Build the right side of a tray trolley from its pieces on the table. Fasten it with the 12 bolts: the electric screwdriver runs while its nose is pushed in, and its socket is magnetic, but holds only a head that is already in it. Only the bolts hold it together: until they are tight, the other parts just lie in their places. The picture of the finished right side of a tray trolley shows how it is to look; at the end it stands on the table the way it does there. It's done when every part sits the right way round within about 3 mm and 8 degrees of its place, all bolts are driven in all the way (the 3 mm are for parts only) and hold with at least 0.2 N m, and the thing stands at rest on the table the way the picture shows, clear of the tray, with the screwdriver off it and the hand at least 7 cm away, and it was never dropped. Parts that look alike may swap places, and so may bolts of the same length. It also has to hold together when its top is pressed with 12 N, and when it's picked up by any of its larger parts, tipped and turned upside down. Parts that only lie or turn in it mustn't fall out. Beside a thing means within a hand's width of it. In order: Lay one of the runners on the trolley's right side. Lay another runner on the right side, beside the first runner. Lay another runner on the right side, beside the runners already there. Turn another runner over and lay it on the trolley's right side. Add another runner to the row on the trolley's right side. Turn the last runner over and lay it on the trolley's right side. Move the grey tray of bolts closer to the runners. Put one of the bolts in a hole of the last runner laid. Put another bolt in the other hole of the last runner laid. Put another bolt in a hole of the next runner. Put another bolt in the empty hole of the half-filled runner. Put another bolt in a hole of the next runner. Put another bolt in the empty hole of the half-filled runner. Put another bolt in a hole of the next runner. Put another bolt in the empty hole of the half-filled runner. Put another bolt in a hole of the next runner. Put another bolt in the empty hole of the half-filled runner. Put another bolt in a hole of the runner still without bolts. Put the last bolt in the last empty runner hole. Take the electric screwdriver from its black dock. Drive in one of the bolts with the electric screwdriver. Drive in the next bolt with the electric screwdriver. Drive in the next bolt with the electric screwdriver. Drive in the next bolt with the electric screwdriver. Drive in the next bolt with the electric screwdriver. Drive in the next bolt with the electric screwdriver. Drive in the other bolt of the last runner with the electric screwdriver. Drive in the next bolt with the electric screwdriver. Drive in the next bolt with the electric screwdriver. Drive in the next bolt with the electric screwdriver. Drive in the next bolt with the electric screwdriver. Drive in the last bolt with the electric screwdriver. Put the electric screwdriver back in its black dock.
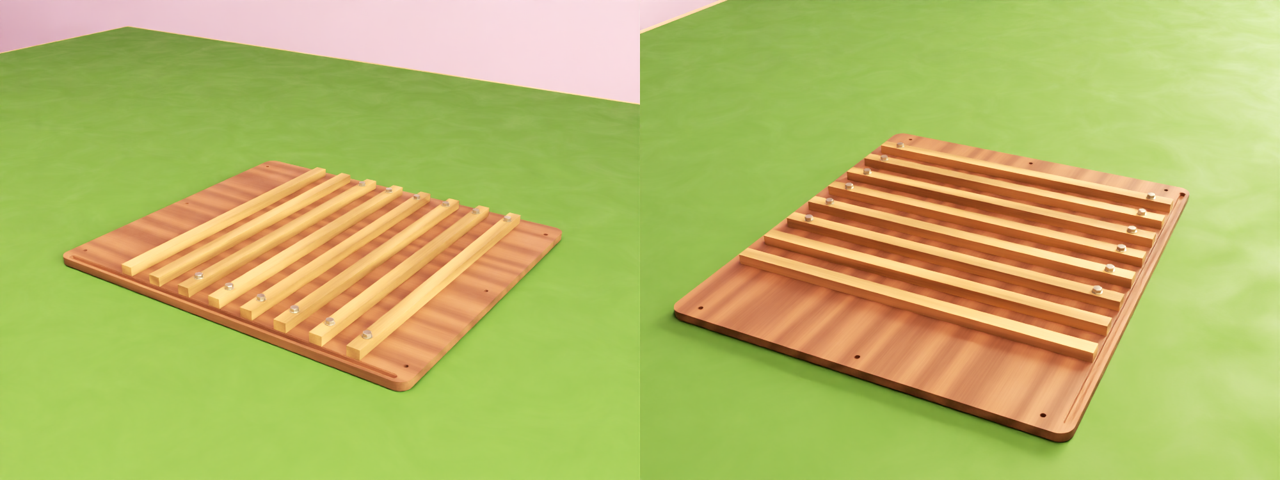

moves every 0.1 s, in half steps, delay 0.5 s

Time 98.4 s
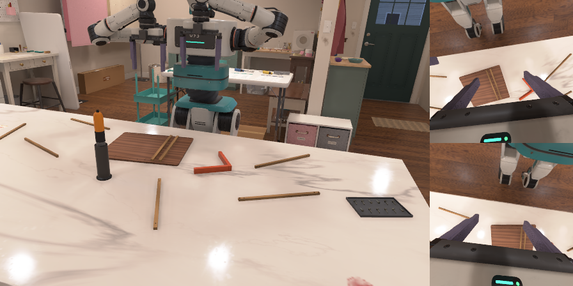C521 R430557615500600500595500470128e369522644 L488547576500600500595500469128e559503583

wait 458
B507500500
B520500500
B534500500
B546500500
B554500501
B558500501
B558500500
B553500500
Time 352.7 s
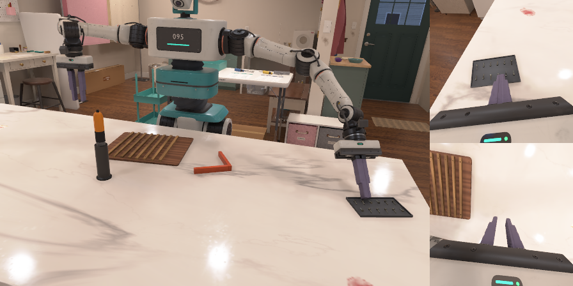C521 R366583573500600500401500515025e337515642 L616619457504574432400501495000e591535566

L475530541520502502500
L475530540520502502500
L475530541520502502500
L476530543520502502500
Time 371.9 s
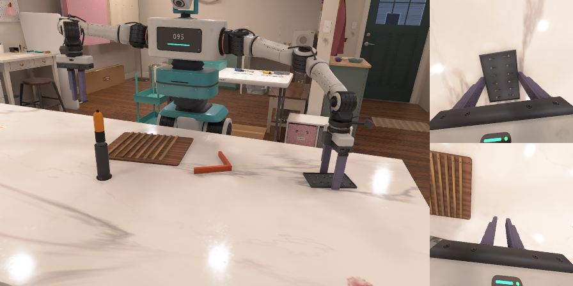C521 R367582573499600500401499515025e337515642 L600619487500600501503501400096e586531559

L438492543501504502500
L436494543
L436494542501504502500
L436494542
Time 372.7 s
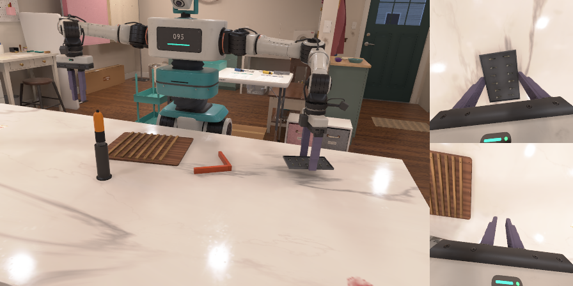C521 R367582573500600500401500515025e337515642 L581611500501600500500500400096e596526572

L439496545
L438496543503504501500
L438494543503504501500
L439494540
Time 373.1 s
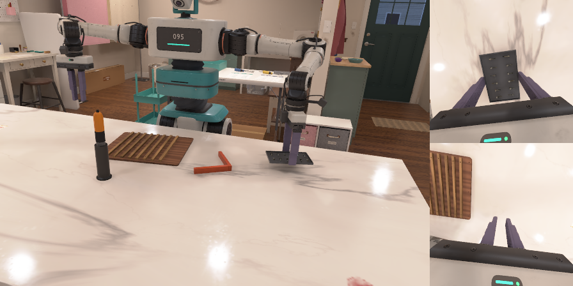C521 R367582573500600500401500515025e337515642 L568611510500600500498500400096e598525576

L444500537500502500500
L459520530
L475534521501502502500
L488532510
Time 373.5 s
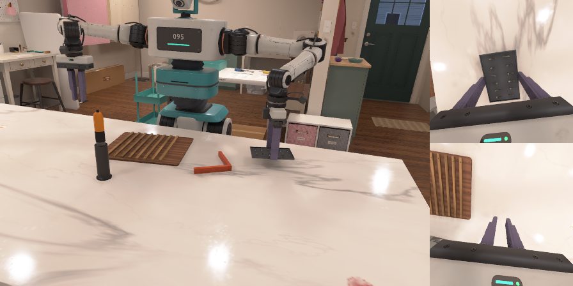C521 R367582573500600500401500515025e337515642 L554611519500600500496500400096e599525577

L496522501
L501510497e496496493
L502504499
L502502499
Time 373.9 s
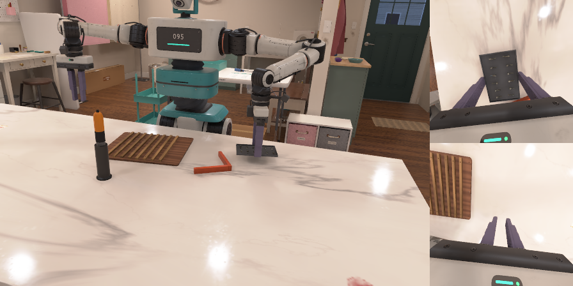C521 R367582573500600500401500515025e337515642 L543613527501600500494500400096e597527574

L501502502
hold
hold
hold
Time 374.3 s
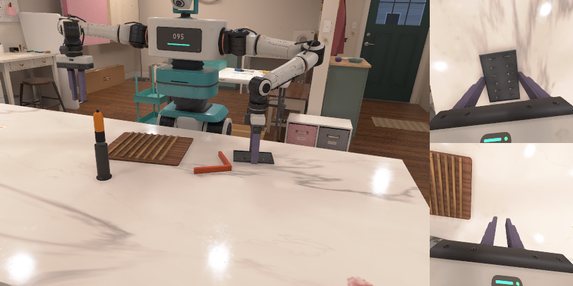C521 R367582573500600500401500515025e337515642 L541620528500600500494500400096e596527573

hold
hold
hold
hold
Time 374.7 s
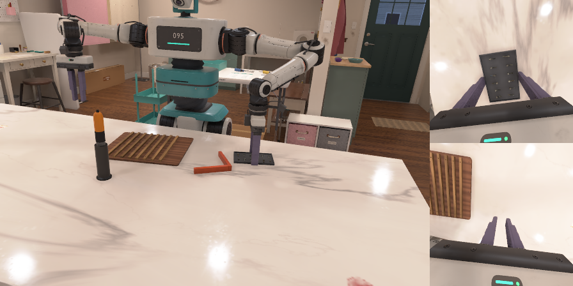C521 R367582573500600500401500515025e337514642 L542621528500600501493501400096e596527572

hold
hold
hold
hold
hold
hold
hold
hold
L500496500
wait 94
